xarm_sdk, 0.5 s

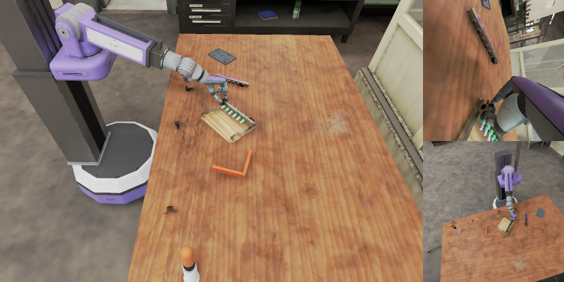R 685 -146 807, 41 -43 -80, 75 66 2, 0, tips 15 34 122, 15 64 122, 7 33 70, -8 29 64, -17 31 56. Base. Camera 660 -1154 1655, -2 66 -75, 100 3 0
arm.set_servo_cartesian([685.1, -146.0, 807.1, 178.2, 36.6, 130.6])
arm.set_gripper_position(0)
arm.move_thumb(15.3, 33.6, 121.9)
arm.move_index(15.5, 64.1, 122.4)
arm.move_middle(6.8, 32.8, 70.0)
arm.move_ring(-7.7, 28.9, 63.8)
arm.move_little(-17.1, 31.1, 56.4)
base.move(0.0, 0.0, 0.0)

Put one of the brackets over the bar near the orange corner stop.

arm.set_servo_cartesian([685.3, -145.4, 794.7, 178.2, 36.6, 130.6])
arm.move_thumb(16.2, 44.9, 118.3)
arm.move_index(16.9, 51.7, 119.5)
arm.move_middle(6.8, 32.2, 70.4)
arm.move_ring(-7.9, 29.2, 62.8)
arm.move_little(-16.2, 30.3, 57.3)
